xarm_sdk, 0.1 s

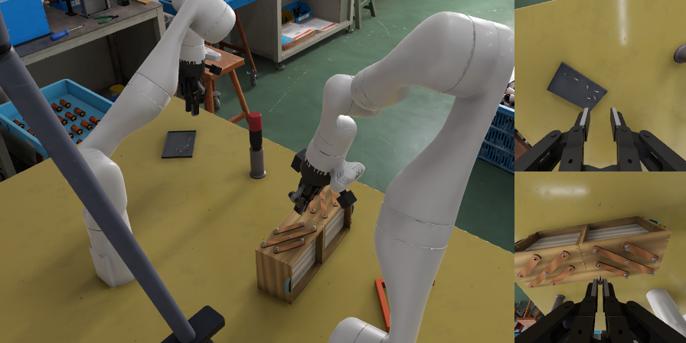R 356 13 191, -3 33 -94, -100 0 3, 6. L 528 573 156, -16 -2 -99, -19 -98 5, 30. Camera -348 -544 945, 57 56 -60, 68 -73 -4
right.set_servo_cartesian([355.5, 13.2, 190.8, 178.0, 19.0, -90.4])
right.set_gripper_position(62)
left.set_servo_cartesian([528.4, 573.0, 155.9, 177.1, 8.8, -11.2])
left.set_gripper_position(299)

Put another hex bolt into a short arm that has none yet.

right.set_servo_cartesian([355.5, 13.2, 190.7, 178.0, 19.0, -90.4])
right.set_gripper_position(60)
left.set_servo_cartesian([540.2, 607.5, 120.9, 178.3, 11.8, -2.0])
